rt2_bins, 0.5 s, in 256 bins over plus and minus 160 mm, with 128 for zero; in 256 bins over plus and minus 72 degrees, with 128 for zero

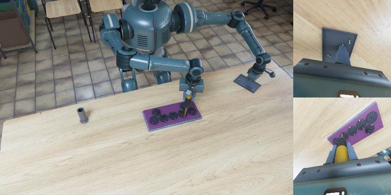R 472 71 188, 0 1 -100, -42 -91 -1, 30. L 367 580 19, 0 1 -100, 41 -91 -1, 0. Base. Camera 1074 -352 1031, -61 20 -77, 31 95 1

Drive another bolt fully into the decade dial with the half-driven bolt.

0 128 128 128 128 128 128 255 128 128 128 128 128 128 255 128 128 128
